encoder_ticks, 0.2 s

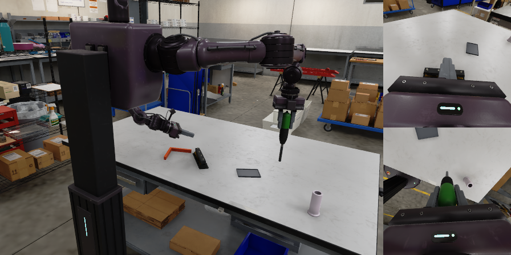R joints 111 76 -117 85 -84 6 -112, 449 -502 338, 0 0 -100, 50 -86 0, 34. L joints 58 32 -124 88 35 -14 -111, 506 -15 161, 64 -67 -38, -72 -69 0, 0. Torso joints 885. Base. Camera -654 -758 719, 79 51 -35, 55 -84 2
3314,2908,717,3016,1090,2111,779,34,2711,2413,635,3046,2448,1891,780,0,885,0,0,2048

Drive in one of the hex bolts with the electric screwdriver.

3315,2908,719,3017,1087,2110,779,18,2710,2413,635,3044,2450,1892,780,0,885,0,0,2048
